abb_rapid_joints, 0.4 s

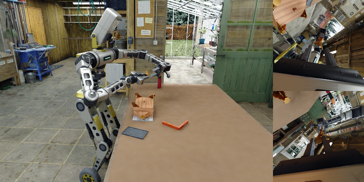R joints 40 40 -61 123 -137 14 36, 410 51 283, 40 92 -2, -83 37 41, 27. L joints 85 51 -103 74 -3 86 9, 439 152 284, -36 -93 -9, 38 -23 90, 42. Torso joints 417. Base. Camera 850 -1301 646, -34 88 -32, 93 36 0
T_ROB_R: MoveAbsJ [39.9,39.6,-60.7,123.2,-137.2,14.5,36.0], vmax, fine, tool0;
T_ROB_R: g_MoveTo 26.9;
T_ROB_L: MoveAbsJ [84.7,50.6,-102.6,74.4,-2.7,85.6,9.1], vmax, fine, tool0;
T_ROB_L: g_MoveTo 41.8;
Set_torso [416.9];
Set_base [0.0,0.0,0.0];

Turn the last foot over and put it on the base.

T_ROB_R: MoveAbsJ [61.2,45.4,-72.4,120.5,-116.2,30.6,31.6], vmax, fine, tool0;
T_ROB_R: g_MoveTo 0.0;
T_ROB_L: MoveAbsJ [94.3,64.3,-106.1,78.5,-16.5,86.4,21.3], vmax, fine, tool0;
T_ROB_L: g_MoveTo 46.8;
Set_torso [414.3];
